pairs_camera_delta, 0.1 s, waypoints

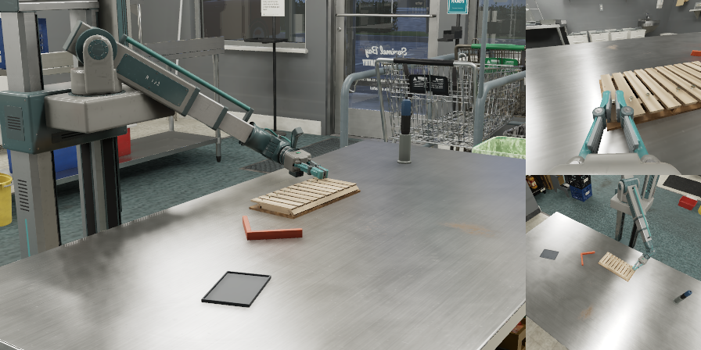R 173 -5 2179, 62 35 -70, -78 17 -60, 6. Base. Camera 578, -1 -97 -25

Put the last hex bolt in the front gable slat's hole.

position x=+0 y=+0 z=+1 rotation rx=+0.3 ry=-0.3 rz=+0.1 grip=+8 | base forward=+0 left=+1 turn_left=+0.0
